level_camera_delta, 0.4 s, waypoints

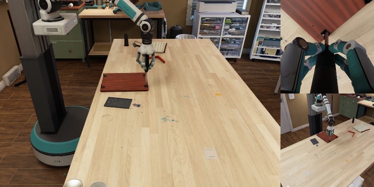R 38 596 1320, -1 100 -1, 100 1 -7, 25, tips 0 -21 145, 17 -6 146, 10 16 146, -13 18 146, -22 -7 146. Base. Camera 1505, 0 52 86, 100 0 0

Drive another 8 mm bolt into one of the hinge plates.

R497499501499500499485t497523485i471508479m479475477r519466471l536517471 B500500500
